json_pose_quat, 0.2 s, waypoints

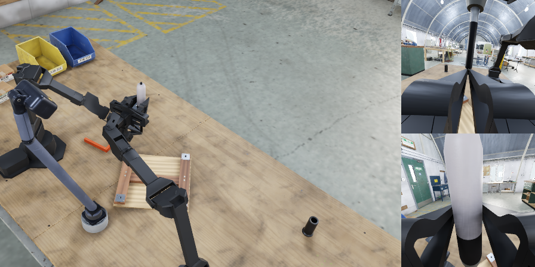R 295 42 445, 97 23 3, 23 -97 0, 32. L 278 46 280, 9 -99 8, -100 -8 5, 2. Camera -453 -778 1339, 59 43 -69, 66 -74 10
{"right": {"position": [0.295, 0.042, 0.445], "rotation": [0.084, -0.693, -0.083, -0.711], "gripper": 0.032}, "left": {"position": [0.278, 0.046, 0.280], "rotation": [0.510, 0.510, -0.445, 0.531], "gripper": 0.002}}

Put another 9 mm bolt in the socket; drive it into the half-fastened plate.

{"right": {"gripper": 0.021}, "left": {"position": [0.278, 0.047, 0.281], "rotation": [0.485, 0.536, -0.471, 0.505], "gripper": 0.000}}
